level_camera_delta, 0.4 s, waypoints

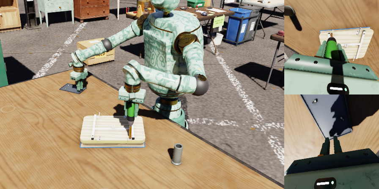R -351 816 1600, 0 100 0, 48 0 88, 14. L -10 663 1073, 0 100 0, -98 0 22, 33. Base. Camera 849, 3 47 88, 100 -6 0

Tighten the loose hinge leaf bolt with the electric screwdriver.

L501502500500500500490 B500500500
